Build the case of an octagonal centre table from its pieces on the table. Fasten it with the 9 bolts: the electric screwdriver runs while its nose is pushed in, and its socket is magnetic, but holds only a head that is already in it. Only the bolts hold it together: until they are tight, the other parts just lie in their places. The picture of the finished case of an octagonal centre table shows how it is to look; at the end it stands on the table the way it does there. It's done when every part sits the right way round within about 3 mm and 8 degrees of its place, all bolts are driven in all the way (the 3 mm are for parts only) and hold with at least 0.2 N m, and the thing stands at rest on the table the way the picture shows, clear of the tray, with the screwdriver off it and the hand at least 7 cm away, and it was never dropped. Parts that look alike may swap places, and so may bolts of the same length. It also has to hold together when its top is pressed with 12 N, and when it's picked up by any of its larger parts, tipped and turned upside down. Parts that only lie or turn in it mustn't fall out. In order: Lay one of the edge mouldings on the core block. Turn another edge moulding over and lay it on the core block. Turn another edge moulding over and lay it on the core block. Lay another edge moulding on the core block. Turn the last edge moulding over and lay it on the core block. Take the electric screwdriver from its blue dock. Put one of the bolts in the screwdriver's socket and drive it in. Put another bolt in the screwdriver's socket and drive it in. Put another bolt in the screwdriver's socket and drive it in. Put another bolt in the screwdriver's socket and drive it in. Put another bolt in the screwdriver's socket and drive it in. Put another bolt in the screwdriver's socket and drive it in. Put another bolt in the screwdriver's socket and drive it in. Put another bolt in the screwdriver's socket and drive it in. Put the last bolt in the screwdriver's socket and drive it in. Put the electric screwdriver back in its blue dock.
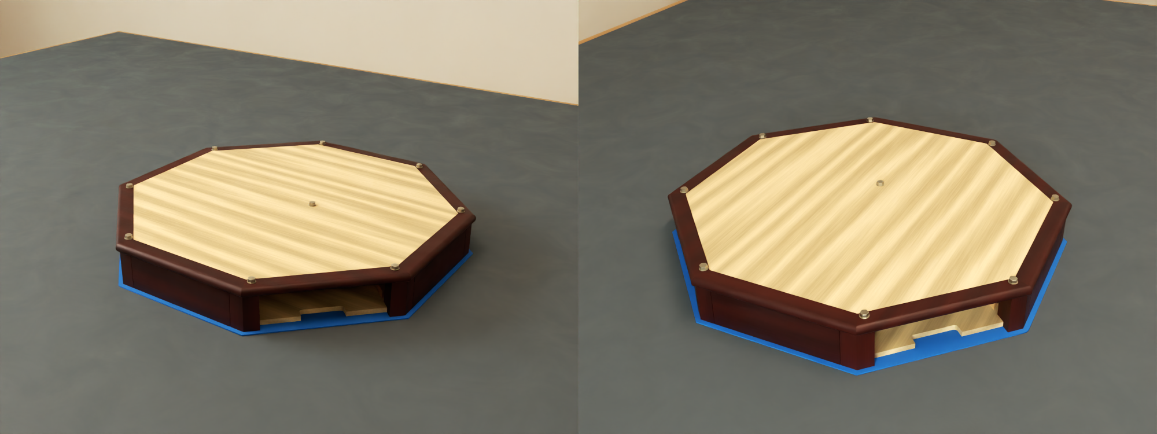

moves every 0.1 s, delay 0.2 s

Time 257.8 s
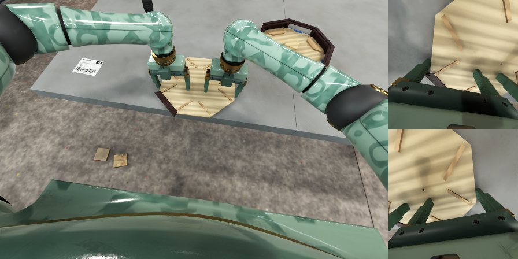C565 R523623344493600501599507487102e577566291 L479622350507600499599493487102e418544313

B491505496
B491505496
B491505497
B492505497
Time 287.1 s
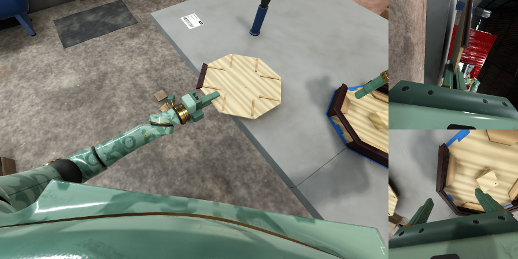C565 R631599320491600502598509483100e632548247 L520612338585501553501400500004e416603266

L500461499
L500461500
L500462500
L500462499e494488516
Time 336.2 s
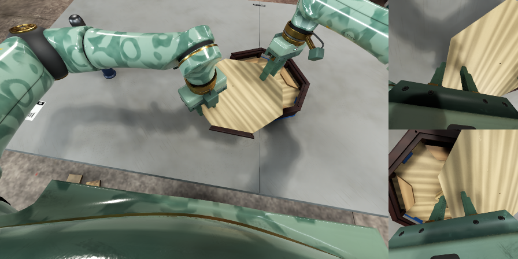C565 R560606349484598490417481448036e598547290 L509606316515598509583482552036e425554310

B521512431
B520512435
B518511440
B516510444
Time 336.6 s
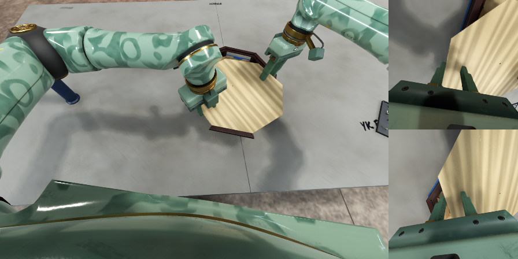C565 R560607349484598490417481448036e599547288 L508606316515598509583482552036e428554313

B515509449
B513508455
B512507461
B510507467
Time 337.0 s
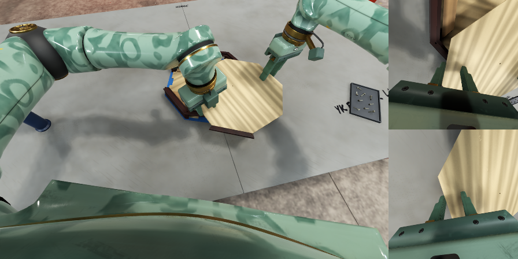C565 R560607349484598490417481448036e599547288 L508606316515598509583482552036e428554313

B508505474
B506504480
B503503487
hold
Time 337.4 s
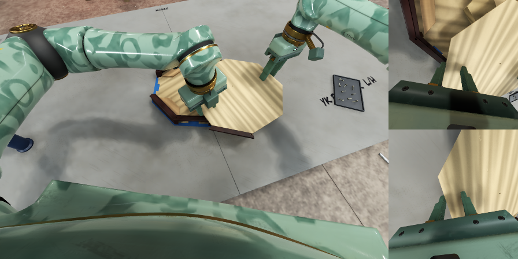C565 R560607349484598490417481448036e599547289 L508606316515598509583482552036e428554313

hold
hold
hold
hold
hold
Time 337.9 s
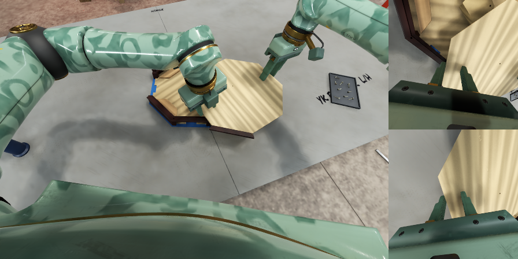C565 R560607349484598490417482448036e599547289 L508606316515598509583482552036e428554313

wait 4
R500499499500500500500 L500499499500500500500
hold
R499499499
hold
hold
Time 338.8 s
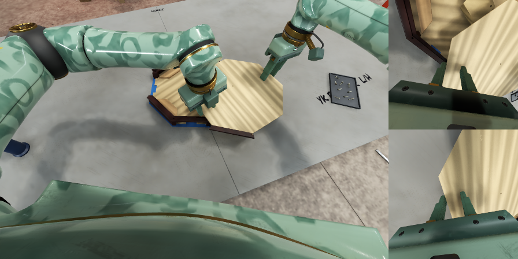C565 R561607349485598490416482448035e600546289 L508606316515599509583483552034e428554313

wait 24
R498499498500502500500 L498499502501502499500
R496498497500504500500 L495499505501504499500
R494498495500508501500 L489499510500508500500
R492498493501512501500 L484499516500512500500
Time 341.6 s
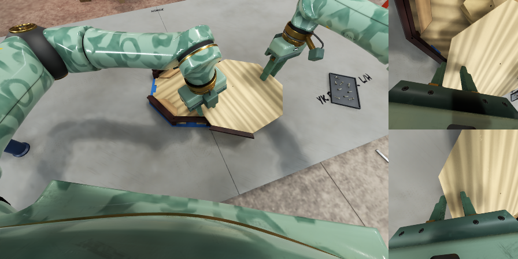C565 R560607349485598490415482450035e600546288 L508606317515598509584482551034e426554313

R489499490501515501500 L480499520500515499500
R487499489500517501500 L478498523500518499500
R485499488500519501500 L477498525501520499500
R483498487500520501500 L477499527501520499500
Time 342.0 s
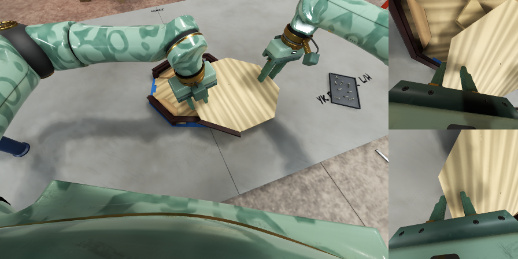C565 R558607346484598495408483466035e604546286 L500606324517598505592483535035e418551312

R481498485500520501500 L478500528500520499500
R479499485499521501500 L480499529500521499500
R477499486499521501500 L481498528501521499500
R475498486500521501500 L482499527501521499500
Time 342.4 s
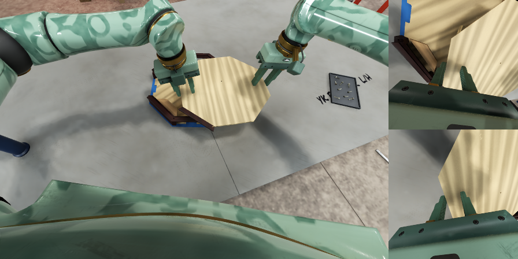C565 R551607340483599500402483494035e607545284 L490606335518598500598482507035e412548311

R474497487500520501500 L484499526500521500500
R474498488500519501500 L487499525500520500500
R474498489500519502500 L490498525500520499500
R471498488501520502500 L490498525500521499500
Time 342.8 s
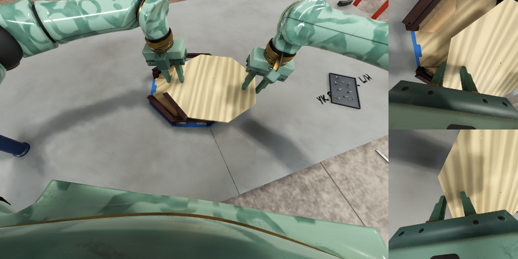C565 R542607335484599504404483523035e605543285 L482606347516599495596483477035e412544311

R469498489501521501500 L491498524500521499500
R467498490500521501500 L493499524500521499500
R468499492500520501500 L495500522500520499500
R469500493501518501500 L497501519500518499500
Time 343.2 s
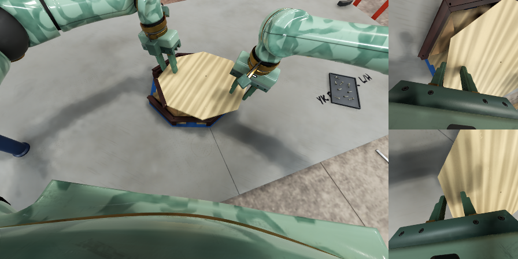C565 R531607330486599509415483550035e600541289 L477606359515598490585483451035e419542314

R475502495501515501500 L499502514500515499500
R481504497501511501500 L500505508500511499500
R488506499501506501500 L502507503500507499500
R493507501501503501500 L503508500
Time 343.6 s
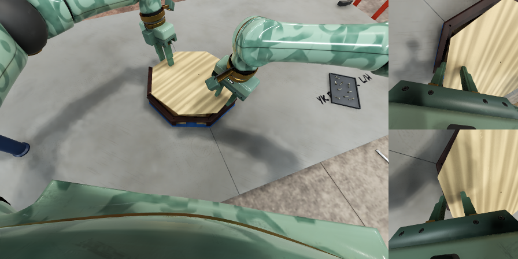C565 R520608326489599512429484569036e592540293 L474607367512598488571483432035e427541315

R497505502 L503507498
R498503502 L503505496
R498501502
hold
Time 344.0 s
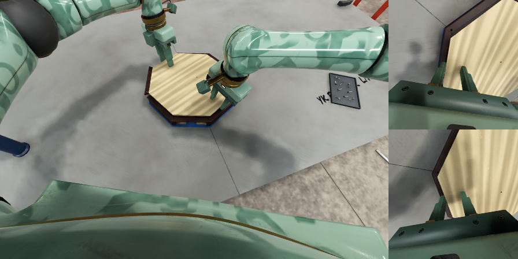C565 R518611326489599512432484571035e591541294 L474610369511599488569483429035e428543315

hold
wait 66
L504500497
R497499503 L504501498
R496499503502500500500 L503502499500500498500
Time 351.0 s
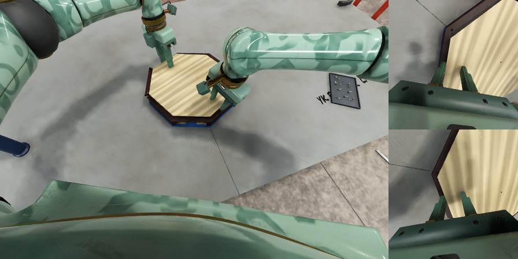C565 R518612326489599512432484571036e591542294 L474611369511599488569483429035e429543315

R496500503502501499500 L503502499
L503502498501500498500
R498499502500500499500 L503501498501500500500
R499499501499500498500 L503500497501500501500
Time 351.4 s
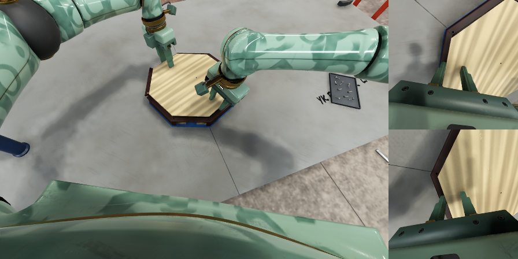C565 R517612326490599513432484571035e589542295 L474612370512599489569484429035e428544315

R499500501499500498500 L502500497501501501500
R499499501499500499500 L502500497501501501500
R499499501499500499500 L502500497501500501500
R500499501499501499500 L502500498501500501500
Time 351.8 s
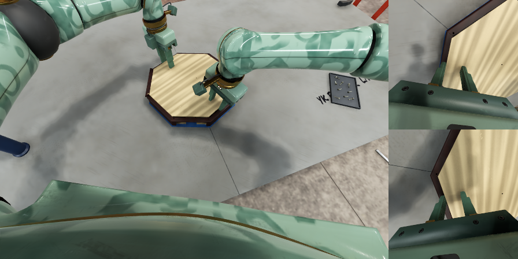C565 R517613326493599510431488572036e587541295 L474612370510599492569487429035e428543315

R500499501499501499500 L501500498501500501500
R499498501500500499500
R499498501 L501500497500500500500
hold
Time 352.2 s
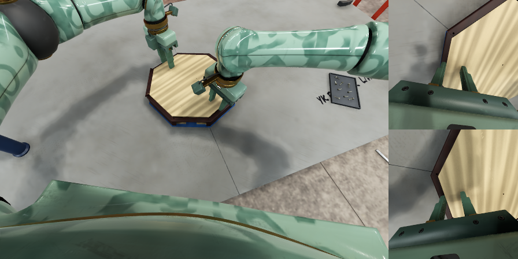C565 R518613326495600508431491572035e586541296 L474612370508600495569490429034e428543315

hold
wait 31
R498498501500500500500
L502500497500500501500
R498499502500500500500
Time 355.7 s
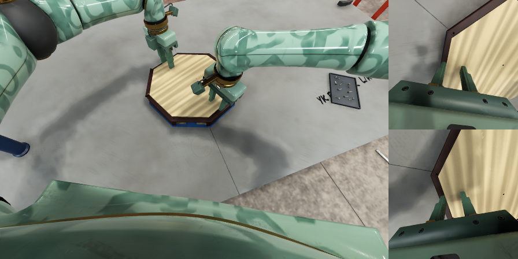C565 R518613326495600508431491572035e586541296 L474612370508600495570491429034e427543315

R499499502500500500500 L503500497500500501500
R499498501499500500500 L503500497500500501500
R499498501
R499498502500500500500 L503500497500500500500
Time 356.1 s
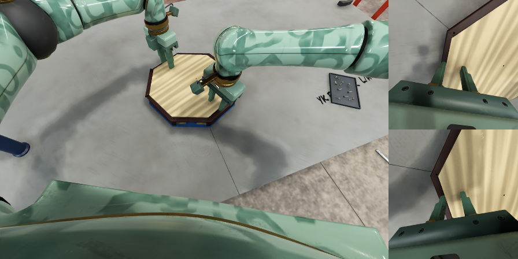C565 R517613326496600506431493572035e585541296 L474613370506600496570493429035e428543315

R500498502
R500498502 L504500497
R501499502501501500500 L504500498
L504500498
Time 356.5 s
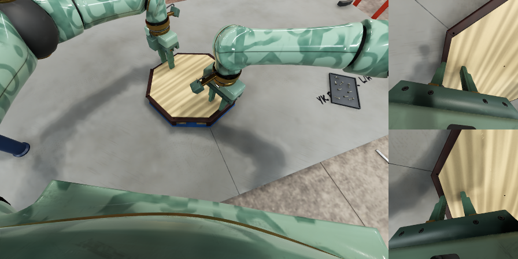C565 R518613326497600505431494572035e585541296 L474613370505600497570494429035e428543315

R500498503
R500498503 L503500498
R501499501500500500500 L503500499
hold
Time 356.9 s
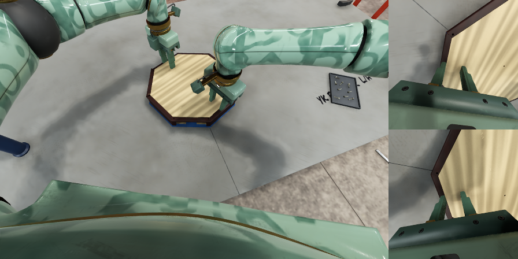C565 R518613327497600505431494572034e585540296 L475613370505600496570494429034e429543315

R501500500499500499500
R500500500498500498500
R500500499
hold
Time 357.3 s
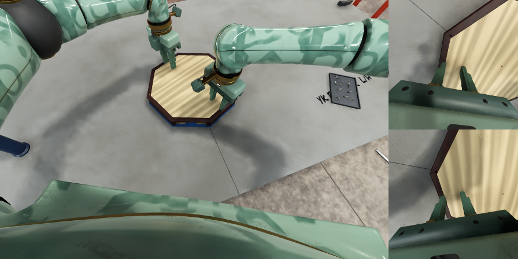C565 R518613327498600504431496572034e584540297 L476613370506600496570493429034e429543316

R501500499 L500499499501500501500
R501500499500500499500
L500500499502500501500
R500499499500500499500 L500500499503500501500
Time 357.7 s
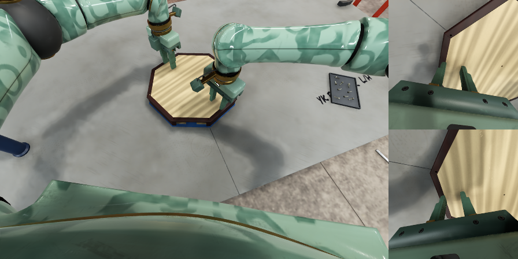C565 R519614327499600503431497572034e583540297 L476613370505600497570494429034e429543316

hold
R500499499501500499500 L499500500502500501500
hold
L500499499
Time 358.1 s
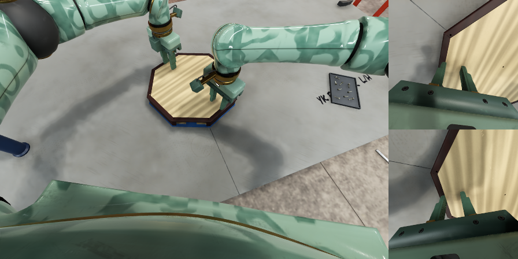C565 R519614327500600503431498572034e583540297 L476613370504600499570497428034e428543315

hold
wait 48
R500498500 L500498500
R500494500 L500494500
R500488500 L500489499
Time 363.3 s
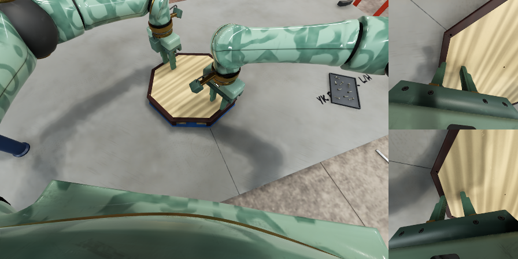C565 R519613326501600504431498572034e583540297 L476613370503600501570498429034e428543315

R500483499 L500483499
R500479499 L500478499
R500480500 L500479499
R500484500 L500484499
